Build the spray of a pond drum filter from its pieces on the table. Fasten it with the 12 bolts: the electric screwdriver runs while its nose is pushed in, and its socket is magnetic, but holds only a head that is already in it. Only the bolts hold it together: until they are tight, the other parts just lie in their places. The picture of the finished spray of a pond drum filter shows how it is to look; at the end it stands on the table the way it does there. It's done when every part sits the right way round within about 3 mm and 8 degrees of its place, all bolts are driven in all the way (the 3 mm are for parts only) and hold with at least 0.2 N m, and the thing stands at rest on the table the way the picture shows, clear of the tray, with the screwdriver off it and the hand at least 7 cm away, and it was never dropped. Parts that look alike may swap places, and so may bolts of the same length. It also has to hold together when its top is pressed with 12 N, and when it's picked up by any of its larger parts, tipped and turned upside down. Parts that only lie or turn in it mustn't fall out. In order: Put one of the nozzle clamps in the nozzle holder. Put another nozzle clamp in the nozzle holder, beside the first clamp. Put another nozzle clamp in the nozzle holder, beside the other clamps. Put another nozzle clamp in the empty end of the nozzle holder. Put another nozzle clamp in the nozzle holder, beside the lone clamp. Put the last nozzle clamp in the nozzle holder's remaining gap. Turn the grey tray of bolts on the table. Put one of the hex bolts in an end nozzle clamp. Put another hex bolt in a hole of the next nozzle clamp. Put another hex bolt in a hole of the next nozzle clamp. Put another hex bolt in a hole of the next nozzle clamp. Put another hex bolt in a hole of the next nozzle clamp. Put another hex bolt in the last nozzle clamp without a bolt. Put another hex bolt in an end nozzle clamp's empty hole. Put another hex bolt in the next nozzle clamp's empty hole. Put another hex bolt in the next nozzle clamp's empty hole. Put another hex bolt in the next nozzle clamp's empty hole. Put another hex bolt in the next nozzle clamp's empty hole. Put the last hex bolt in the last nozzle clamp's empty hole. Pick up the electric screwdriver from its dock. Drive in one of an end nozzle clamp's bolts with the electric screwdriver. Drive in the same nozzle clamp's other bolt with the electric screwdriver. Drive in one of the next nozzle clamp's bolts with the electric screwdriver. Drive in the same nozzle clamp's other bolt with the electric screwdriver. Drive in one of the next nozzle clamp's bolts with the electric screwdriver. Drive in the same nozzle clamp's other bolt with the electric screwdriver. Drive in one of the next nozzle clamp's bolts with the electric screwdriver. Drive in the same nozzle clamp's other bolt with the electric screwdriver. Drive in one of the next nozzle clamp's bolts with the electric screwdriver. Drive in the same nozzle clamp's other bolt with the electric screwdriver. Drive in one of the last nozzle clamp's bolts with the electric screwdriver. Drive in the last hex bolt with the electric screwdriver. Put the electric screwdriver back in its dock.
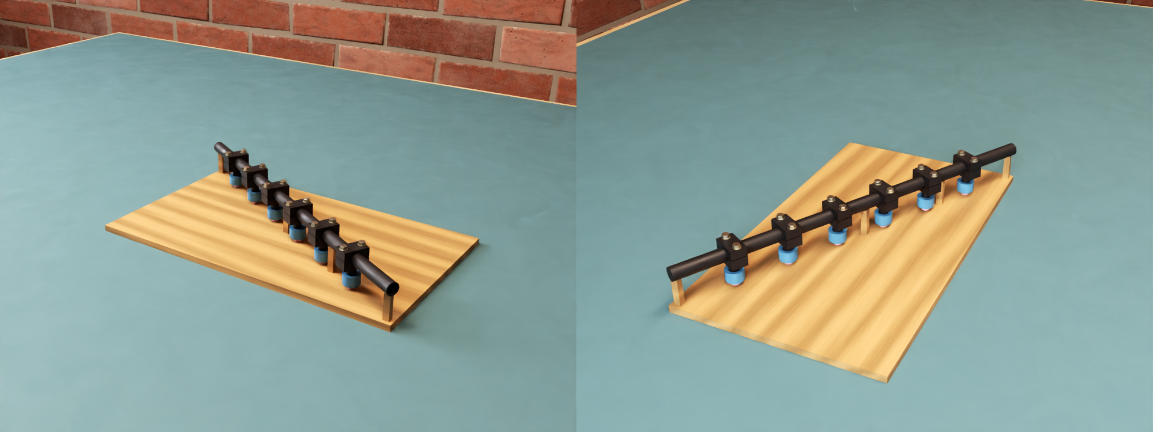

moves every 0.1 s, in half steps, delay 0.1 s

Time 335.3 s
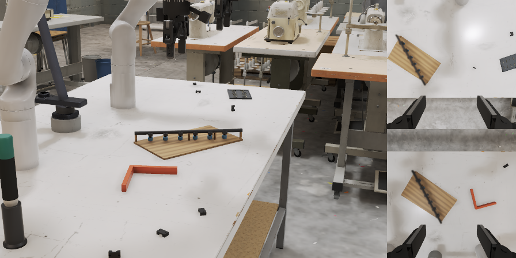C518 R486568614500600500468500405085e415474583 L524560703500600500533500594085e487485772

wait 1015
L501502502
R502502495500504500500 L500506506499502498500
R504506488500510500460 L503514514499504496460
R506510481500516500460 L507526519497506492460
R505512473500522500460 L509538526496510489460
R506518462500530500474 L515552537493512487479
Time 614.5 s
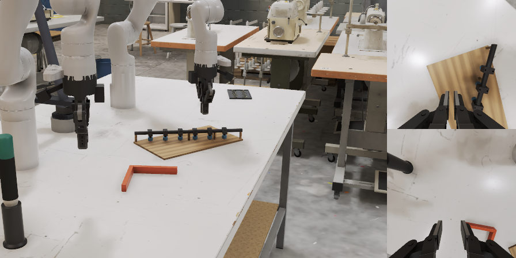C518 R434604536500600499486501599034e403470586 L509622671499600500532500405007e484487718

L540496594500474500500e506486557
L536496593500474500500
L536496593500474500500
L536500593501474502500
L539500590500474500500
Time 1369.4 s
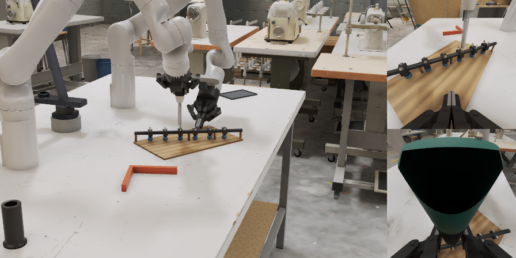C518 R488601650506565576600500493030e441492621 L504638673475558422405501532000e515515722

R503506501
R500506500
hold
hold
R497504499
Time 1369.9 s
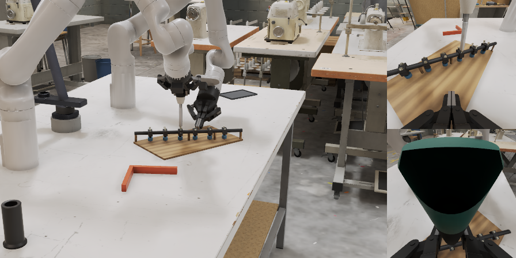C518 R489602650506565576600499493030e442493621 L504638673475558422405501532000e515515722

hold
R497506499
R499506498
hold
hold
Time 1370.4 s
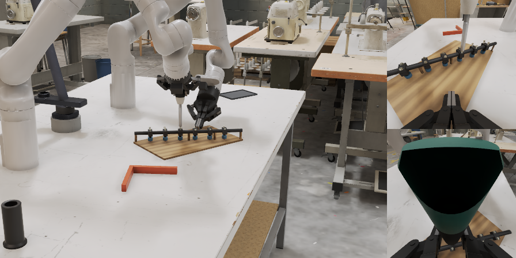C518 R488603650506564577600499493030e442493621 L504638673475558422405501532000e515515722

hold
hold
hold
hold
hold
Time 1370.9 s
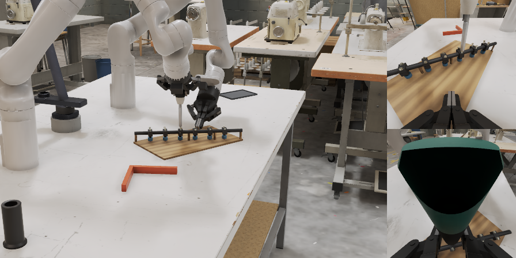C518 R488603650506564577600499493030e442493621 L504638673475558422405501532000e515515722

hold
hold
hold
hold
hold
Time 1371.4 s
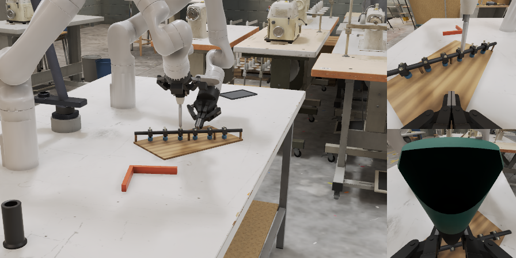C518 R488603650506564577600499493030e442493621 L504638673475558422405501532000e515515722

hold
hold
hold
hold
hold
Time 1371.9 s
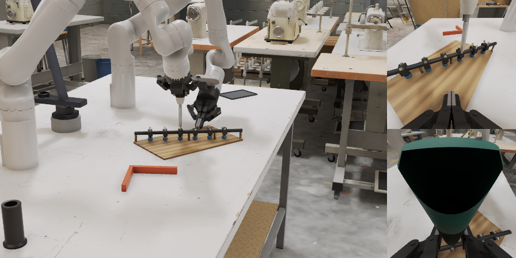C518 R488603650506564577600499493030e442493621 L504638673475558422405501532000e515515722

hold
hold
hold
hold
hold
